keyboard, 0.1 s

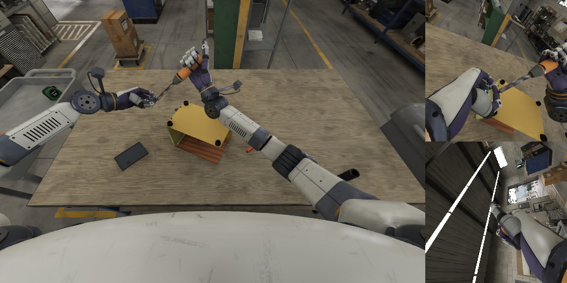R -84 249 519, -48 -88 2, -17 12 98, 0, tips 66 95 79, 21 35 71, 5 31 65, -11 28 63, -28 41 73. L -216 426 445, 88 48 0, 12 -21 -97, 0, tips 19 -41 106, 20 -53 107, 6 -45 63, -11 -43 56, -22 -42 51. Base. Head 0 58. Camera 719, 0 85 53, 100 0 0

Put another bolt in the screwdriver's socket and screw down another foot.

L> d1
